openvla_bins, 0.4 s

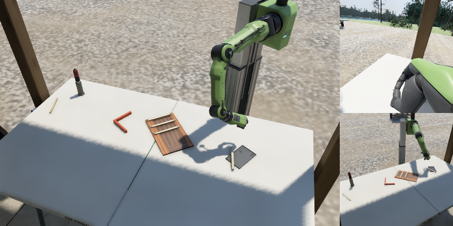R 386 61 1580, 22 39 90, 96 8 -27, 0, tips 18 39 106, 19 52 108, 7 44 68, -10 41 61. Base. Camera 1197, -1 -76 -65

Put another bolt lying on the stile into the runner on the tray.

128 148 147 127 128 129 0 128 128 128 128 128 128 128 128 128 128 128 128 128 128 128
